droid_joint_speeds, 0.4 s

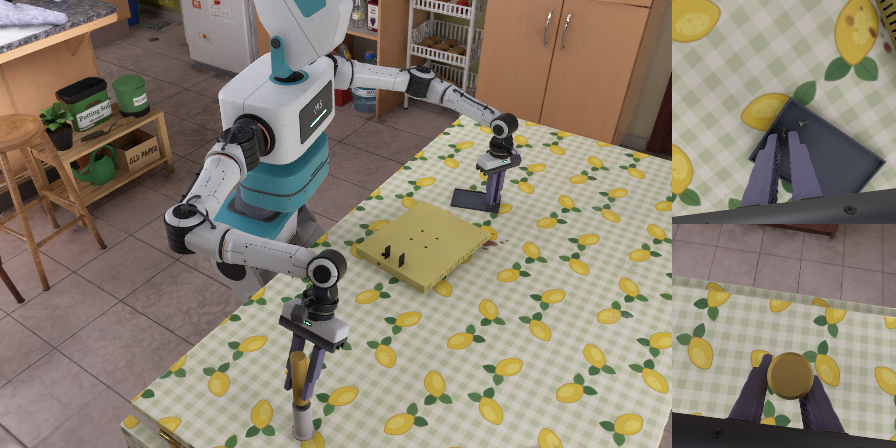R joints 95 83 -96 87 -112 95 -74, 385 -647 149, -9 -39 -92, -97 23 0, 31. L joints 74 36 -83 57 81 -81 -21, 585 324 15, 0 1 -100, -66 -75 0, 12. Torso joints 327. Base. Camera 769 -1335 1153, -32 73 -61, 92 39 -2

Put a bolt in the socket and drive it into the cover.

[0.00, 0.00, 0.00, 0.00, 0.00, 0.00, 0.00, 1.00, -0.01, 0.03, 0.00, 0.05, 0.00, 0.00, 0.02, 1.00, 0.000, 0.000, 0.000, 0.000]
